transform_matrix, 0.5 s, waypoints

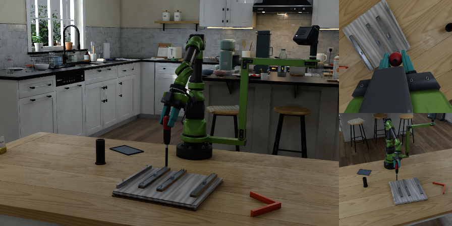R 330 -27 977, 39 -19 -90, -42 -91 0, 34. Camera 1947 514 1327, -93 -31 -18, -31 95 2
matrix: 0.817 -0.424 0.392 0.330 -0.381 -0.906 -0.185 -0.027 0.433 0.002 -0.901 0.977; gripper: 0.034

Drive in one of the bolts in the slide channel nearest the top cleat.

matrix: 0.816 -0.426 0.391 0.330 -0.383 -0.905 -0.185 -0.027 0.433 0.001 -0.901 0.969; gripper: 0.000
